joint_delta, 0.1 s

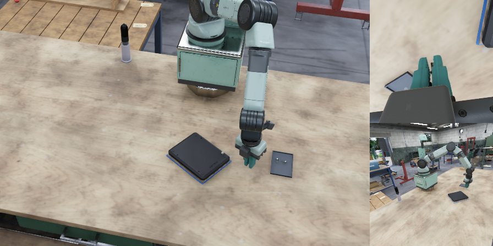R joints -37 62 -19 86 36 42 26, 475 221 61, -9 9 -99, -47 -88 -4, 8. Camera 1547 169 1249, -71 -12 -69, -20 98 3

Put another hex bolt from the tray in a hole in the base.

R591513518459498585459498
